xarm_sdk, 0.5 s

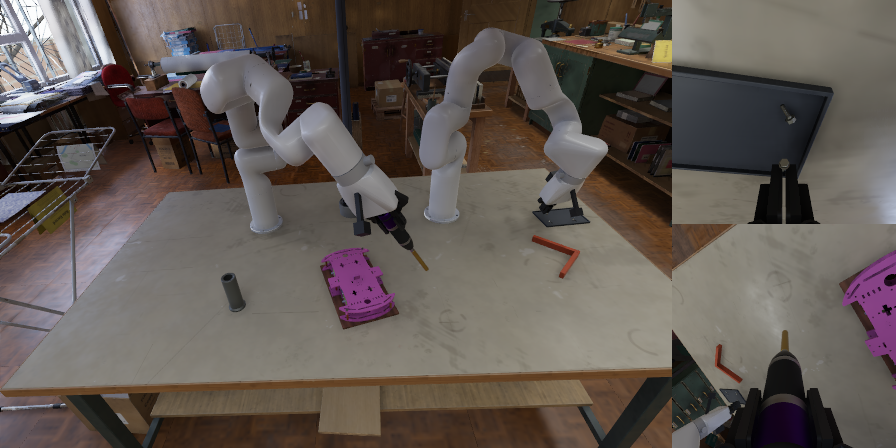R 517 88 291, -9 50 -86, -36 -82 -45, 31. L 119 671 48, -35 -8 -93, 23 -97 0, 2. Camera 1165 10 724, -83 -6 -55, -2 100 -8
right.set_servo_cartesian([516.8, 88.0, 290.6, -152.6, 14.7, -16.3])
right.set_gripper_position(297)
left.set_servo_cartesian([118.5, 670.9, 47.9, 179.9, 20.9, 13.2])
left.set_gripper_position(18)

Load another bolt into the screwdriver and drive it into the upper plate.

right.set_servo_cartesian([517.0, 87.7, 291.4, -152.5, 14.7, -16.3])
right.set_gripper_position(0)
left.set_servo_cartesian([143.9, 640.0, 70.7, 176.9, 18.1, 6.6])
left.set_gripper_position(0)
